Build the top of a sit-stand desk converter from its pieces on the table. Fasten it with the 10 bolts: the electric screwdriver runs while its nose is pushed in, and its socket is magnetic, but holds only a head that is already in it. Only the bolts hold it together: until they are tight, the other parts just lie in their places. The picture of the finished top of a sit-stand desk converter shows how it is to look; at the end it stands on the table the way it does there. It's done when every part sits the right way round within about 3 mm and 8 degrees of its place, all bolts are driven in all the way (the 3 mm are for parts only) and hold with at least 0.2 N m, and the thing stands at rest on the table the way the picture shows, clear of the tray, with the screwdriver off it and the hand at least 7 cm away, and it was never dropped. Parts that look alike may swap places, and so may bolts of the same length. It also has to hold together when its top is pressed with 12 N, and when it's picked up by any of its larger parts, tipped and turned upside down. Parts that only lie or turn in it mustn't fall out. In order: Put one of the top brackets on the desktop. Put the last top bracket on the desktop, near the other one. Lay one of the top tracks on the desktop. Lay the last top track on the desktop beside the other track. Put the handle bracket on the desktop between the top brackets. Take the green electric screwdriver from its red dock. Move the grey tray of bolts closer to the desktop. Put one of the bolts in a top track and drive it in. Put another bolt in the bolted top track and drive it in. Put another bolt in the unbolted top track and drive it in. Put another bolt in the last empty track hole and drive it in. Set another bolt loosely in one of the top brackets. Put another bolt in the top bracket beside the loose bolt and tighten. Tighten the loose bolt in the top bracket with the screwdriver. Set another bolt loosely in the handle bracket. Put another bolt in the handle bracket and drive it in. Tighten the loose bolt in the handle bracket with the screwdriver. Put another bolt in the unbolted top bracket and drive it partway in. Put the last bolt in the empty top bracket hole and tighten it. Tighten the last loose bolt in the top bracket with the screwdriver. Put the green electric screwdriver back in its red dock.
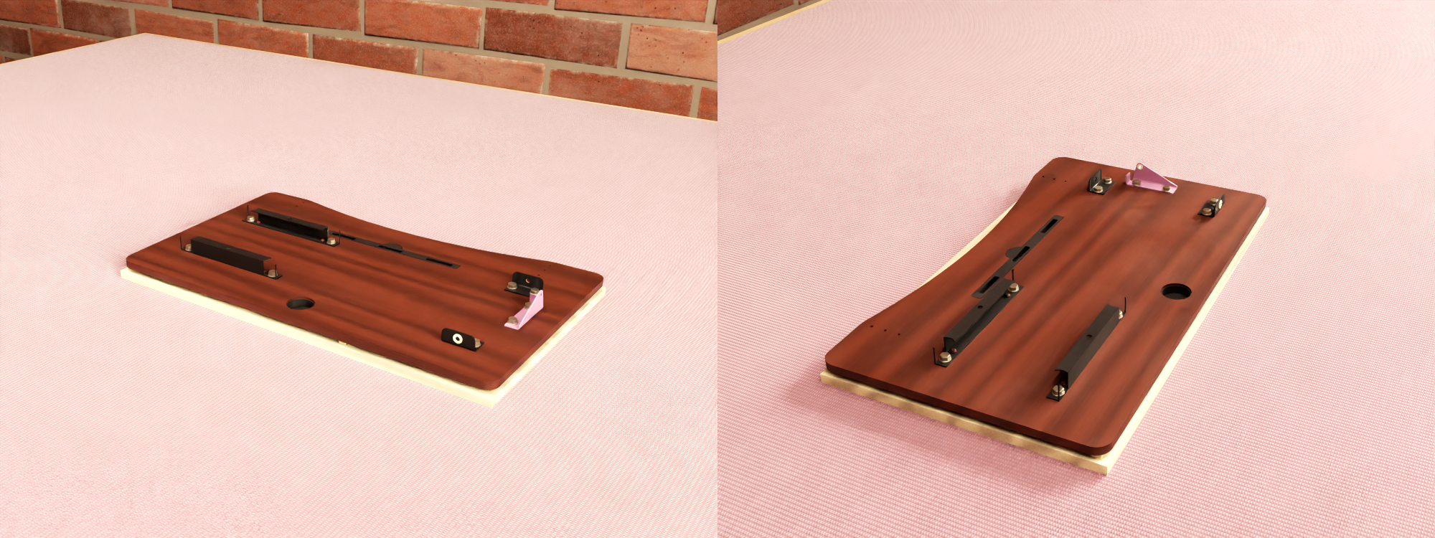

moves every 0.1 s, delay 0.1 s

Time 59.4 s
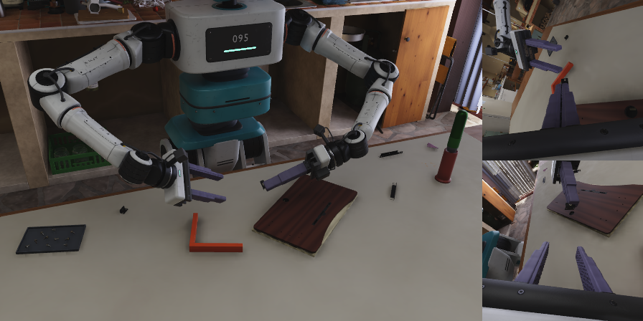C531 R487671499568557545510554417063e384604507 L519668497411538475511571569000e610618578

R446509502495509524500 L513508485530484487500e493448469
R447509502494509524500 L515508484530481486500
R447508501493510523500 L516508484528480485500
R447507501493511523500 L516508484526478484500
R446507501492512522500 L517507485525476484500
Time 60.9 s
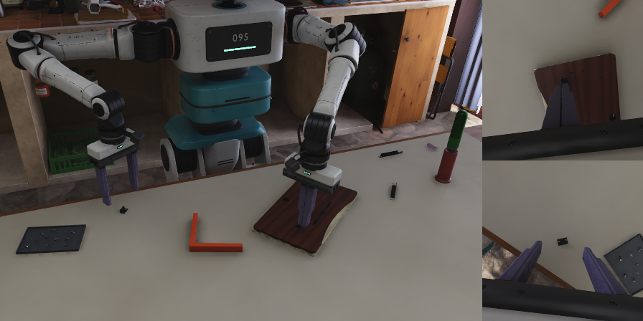C531 R421679501499600500436500423080e361592541 L542680473498600499418498557000e568584539

L500508499
L500506500
L500502499
hold
hold
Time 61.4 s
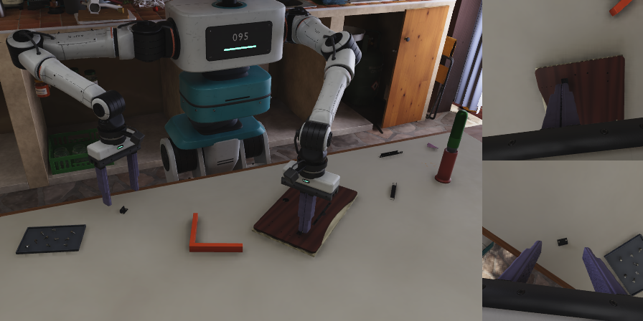C531 R422679501500600500436500423080e362591541 L543684473500600500416500555000e567588538

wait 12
L500501500500499500500
L500502501
L500503501
L501504501500499501500
L501504501
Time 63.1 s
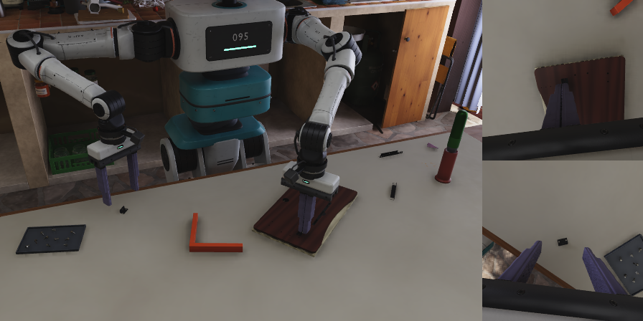C531 R422679501500600500436500423080e362591541 L543684473500600500416500554000e567589539

L500503500
L500502500
L500502500
L500502500
L500502500
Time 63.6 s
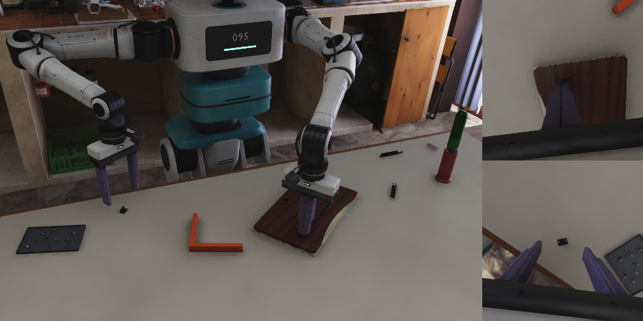C531 R422679501500600500436500423080e362591541 L543686473499600500415499553000e567590539

hold
L500501500
hold
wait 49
R500500500500500500460 L500501500499500500514
R500501500500497500460 L500501500499500500510
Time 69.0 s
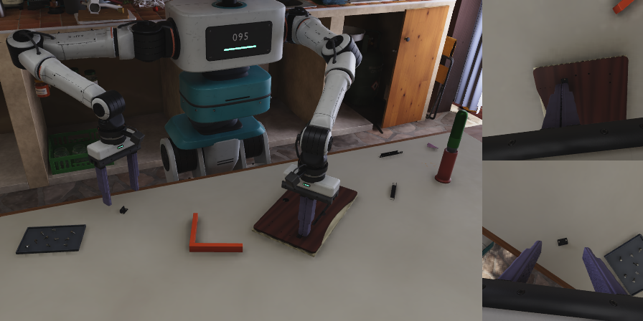C531 R422679501500600500436500423080e362591541 L543687473499600500415500553000e567590539

R500501500500492500460
R500502500500483500500
R499503499500475500460
R499504499500468500473 L500498500
R499505499500462500500 L500496499
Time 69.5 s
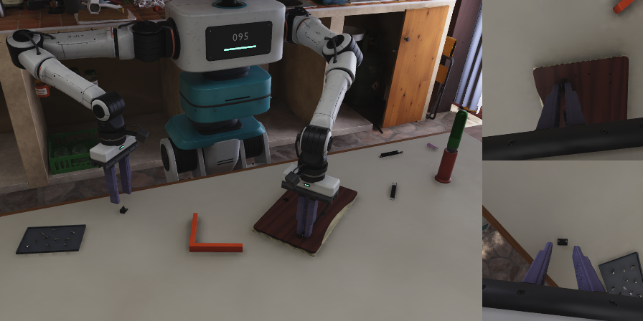C531 R421680501499600500463500407040e362591540 L543687473499600499415500553010e568590539

R498505499500459500500e500502499 L501492500
R498505498500458500500 L501487502
R499505498500458500500 L504484508
R499505499500458500500 L508482515500501500540
R499505499500458500500 L512485525501502500540
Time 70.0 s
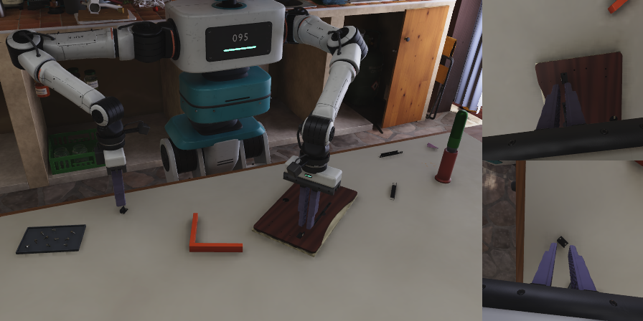C531 R421683500500600500548500412023e362591539 L545679477500600499416500554010e573583541

R499505499500458500500 L516488534501503500540
R499504499500461500500 L520491539501504500540e531474523
R498503499500467500500 L522493543501504500520e535482527
R499502499500475500500 L522494544501503500500
R500502500500483500500 L522494544501503500500e536491533
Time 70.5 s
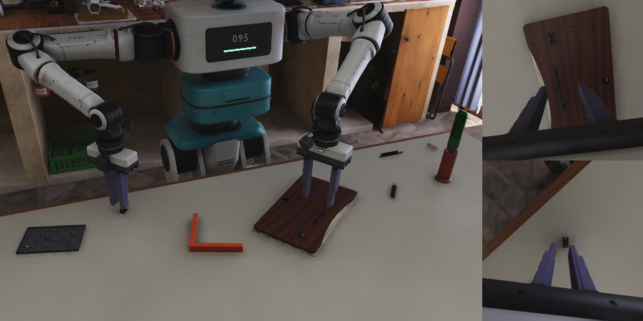C531 R420685499500600500590500457023e362591539 L555675496500600499419500559060e588572551

R500501500500491500500 L522493545501504500500e537498536
L523493544501504500500
R500500500 L523494544501504500500e531502541
L523495544501504500500
L523495544501503500500e528511546
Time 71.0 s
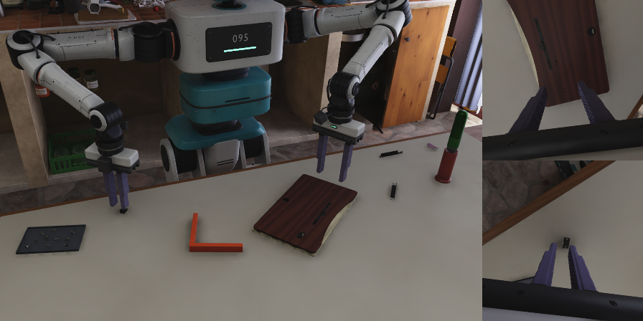C531 R420686499500600500595500468023e362591539 L569671523500600499424501565060e611570577

Re500501500 L523494543501503500500
L523495544501504500500e520513551
Re500502500 L522495544501504499500e516518554
L520495540501503499500
L517496535502503500500
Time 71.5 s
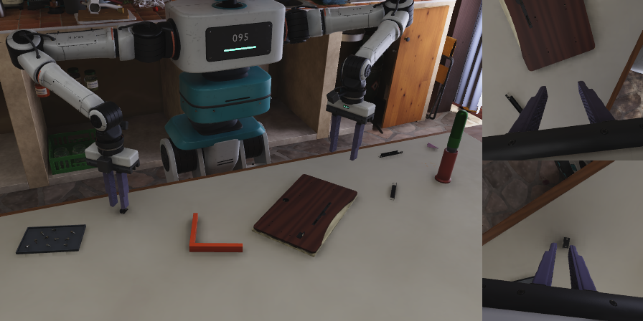C531 R420686499500600500595500468023e362591539 L582668546500600498429501570060e622579607

L513496526e503513534
L509498518501501500500
L505500510
L502500503501500499500
hold
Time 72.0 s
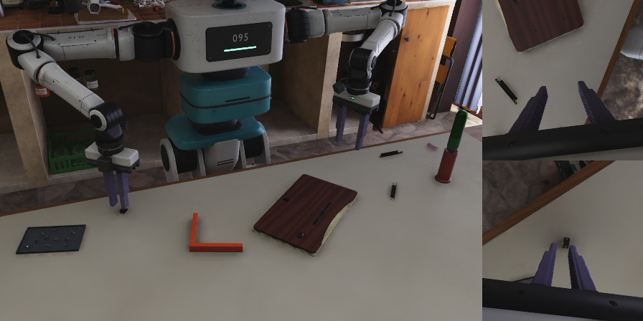C531 R420686499500600500595500468023e362591539 L586666555500600499430500571060e623583619

hold
hold
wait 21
R500501500500500500497
R500502500500500500508
R500504500
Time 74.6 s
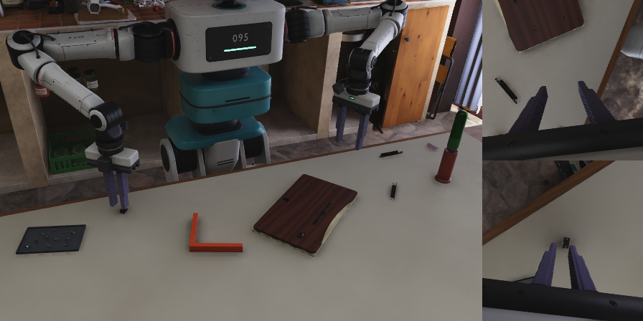C531 R420686499500600500595500468023e362591539 L586666554500600500430500571060e623583618

R500506500
R500507500500500500497
R500507500
R500507499
R500505499
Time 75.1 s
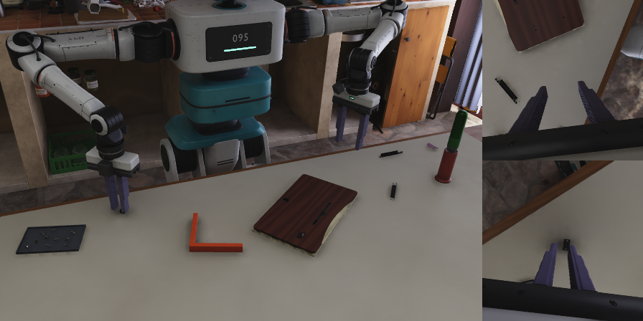C531 R420689499500600500595500468021e363591537 L586666554500600500430500571060e623583618

R500503500500500500508
R500501500500500500497
R500501500
hold
hold
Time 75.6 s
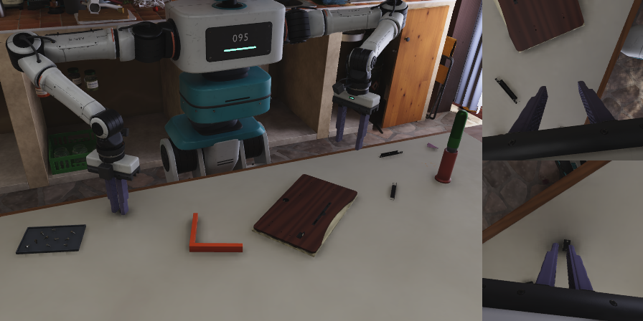C531 R420691499500600500595500468014e363591536 L586666554500600500430500571060e623583618

R500500500500500500497
hold
R500500500500500500497
hold
R500500500500500500497
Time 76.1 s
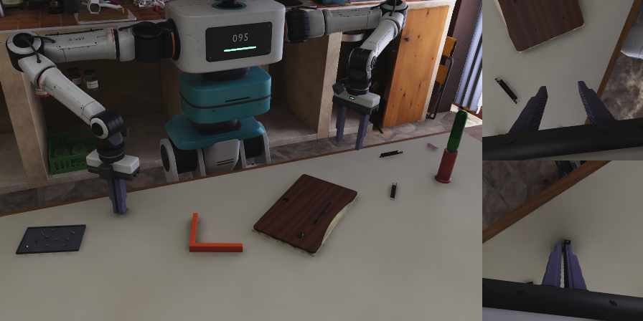C531 R420691499500600500595500468006e363591536 L586666554500600500430500571060e623583618

hold
hold
hold
hold
hold
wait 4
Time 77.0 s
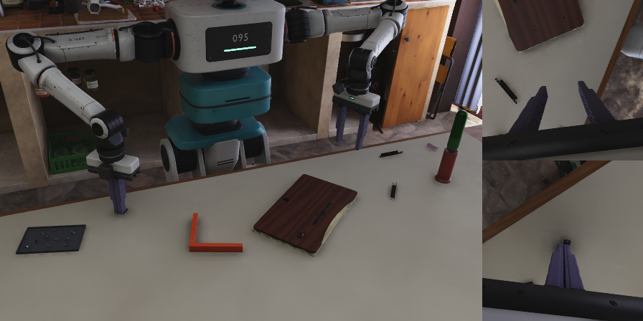C531 R420691499500600500595500468001e363591536 L586666554500600500430500571060e623583618

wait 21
R500499500 L501501499500500500520
R500495500 L504502496500499500500
R501491500 L508503492500497500500
R502486500 L514505485500495500500
R504481499 L520507478500493500500
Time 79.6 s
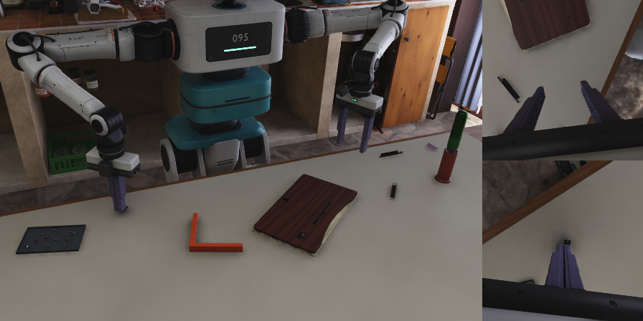C531 R420687499500600500595500468001e363591538 L590668551500600500427500568080e623583616

R511481499500501500500 L526509473500491500500
R521484498500502500500 L530510469500490500500
R533489496500502501500 L532511467499489500500
R542494495500503501500 L533512466499489499500
R547498493500503500500 L533512467499490499500
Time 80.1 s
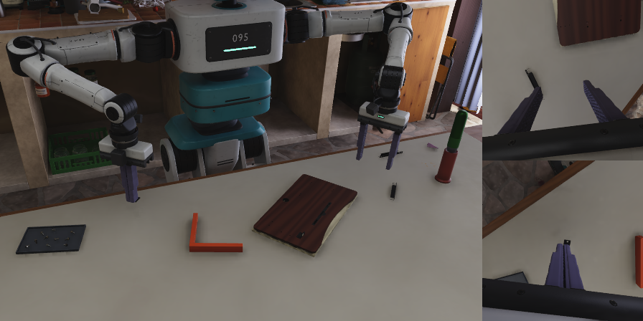C531 R432679497499600500594501465001e365593531 L604673535500600500416499554080e623583606

R550499492500503499500 L530511468499490500500
R551499493500504499500e538507455 L526509472499491500500e495502474
R551499493500504500500 L522508477499492499500
R551499492500504500500 L517505484499495499500
R551499493500503499500 L510504490500497499500
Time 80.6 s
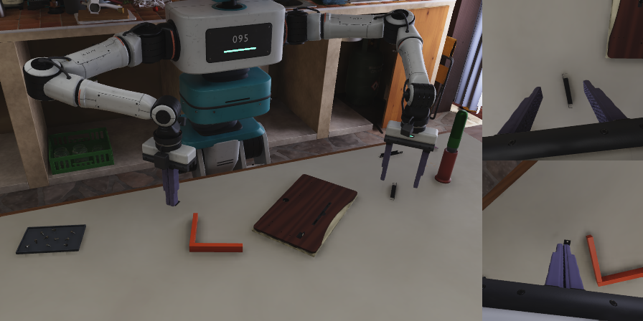C531 R460679493499600500591501459001e385598505 L618678520500600500408500539080e620585591

R551499494500503499500 L505502495
R550500494500504499500
R550500493500504499500 L500500501499500500500
R550500493500503499500 L500500501
R551499493499503499500
